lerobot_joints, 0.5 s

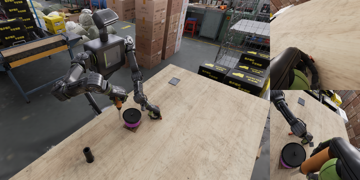R joints 82 58 -52 83 110 -95 -43, 481 -298 307, -2 2 -100, 27 96 1, 28, tips 14 26 124, 24 70 125, 6 68 125, -10 43 56, -22 42 51. L joints 40 -15 -45 60 -24 -88 94, 575 -40 -3, 21 -9 -97, -70 -71 -9, 0, tips 18 -39 106, 20 -51 108, 7 -44 64, -10 -42 57, -22 -41 52. Torso joints 376. Base. Camera 950 -672 884, -52 57 -64, 74 67 -1
{"right_j1.pos": 81.6, "right_j2.pos": 57.5, "right_j3.pos": -52.0, "right_j4.pos": 83.1, "right_j5.pos": 110.3, "right_j6.pos": -94.9, "right_j7.pos": -43.0, "right_grip.pos": 29, "right_thumb_x.pos": 14.1, "right_thumb_y.pos": 26.3, "right_thumb_z.pos": 124.2, "right_index_x.pos": 23.6, "right_index_y.pos": 70.4, "right_index_z.pos": 125.3, "right_middle_x.pos": 5.7, "right_middle_y.pos": 67.9, "right_middle_z.pos": 124.9, "right_ring_x.pos": -10.0, "right_ring_y.pos": 43.0, "right_ring_z.pos": 55.9, "right_little_x.pos": -21.7, "right_little_y.pos": 42.0, "right_little_z.pos": 50.7, "left_j1.pos": 40.1, "left_j2.pos": -14.9, "left_j3.pos": -45.4, "left_j4.pos": 60.2, "left_j5.pos": -23.7, "left_j6.pos": -88.4, "left_j7.pos": 93.8, "left_grip.pos": 0, "left_thumb_x.pos": 17.6, "left_thumb_y.pos": -38.8, "left_thumb_z.pos": 106.5, "left_index_x.pos": 19.6, "left_index_y.pos": -51.2, "left_index_z.pos": 108.4, "left_middle_x.pos": 6.7, "left_middle_y.pos": -44.3, "left_middle_z.pos": 64.3, "left_ring_x.pos": -10.4, "left_ring_y.pos": -41.9, "left_ring_z.pos": 57.2, "left_little_x.pos": -21.5, "left_little_y.pos": -41.1, "left_little_z.pos": 52.4, "t1.pos": 376.3, "forward.pos": 0.0, "left.pos": 0.0, "turn_left.pos": 0.0}

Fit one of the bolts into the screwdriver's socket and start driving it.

{"right_j1.pos": 81.7, "right_j2.pos": 57.5, "right_j3.pos": -52.0, "right_j4.pos": 83.0, "right_j5.pos": 110.3, "right_j6.pos": -95.0, "right_j7.pos": -43.0, "right_grip.pos": 13, "right_thumb_x.pos": 16.4, "right_thumb_y.pos": 47.4, "right_thumb_z.pos": 118.1, "right_index_x.pos": 22.4, "right_index_y.pos": 59.0, "right_index_z.pos": 122.6, "right_middle_x.pos": 5.7, "right_middle_y.pos": 58.7, "right_middle_z.pos": 121.7, "right_ring_x.pos": -10.2, "right_ring_y.pos": 43.3, "right_ring_z.pos": 55.8, "right_little_x.pos": -21.1, "right_little_y.pos": 41.3, "right_little_z.pos": 51.2, "left_j1.pos": 40.0, "left_j2.pos": -14.8, "left_j3.pos": -45.5, "left_j4.pos": 60.3, "left_j5.pos": -23.6, "left_j6.pos": -88.3, "left_j7.pos": 93.6, "left_grip.pos": 0, "left_thumb_x.pos": 18.4, "left_thumb_y.pos": -42.8, "left_thumb_z.pos": 104.5, "left_index_x.pos": 20.2, "left_index_y.pos": -46.5, "left_index_z.pos": 106.0, "left_middle_x.pos": 6.7, "left_middle_y.pos": -44.3, "left_middle_z.pos": 64.8, "left_ring_x.pos": -10.6, "left_ring_y.pos": -42.2, "left_ring_z.pos": 56.9, "left_little_x.pos": -21.0, "left_little_y.pos": -40.6, "left_little_z.pos": 52.8, "t1.pos": 376.3, "forward.pos": 0.0, "left.pos": 0.1, "turn_left.pos": 0.0}
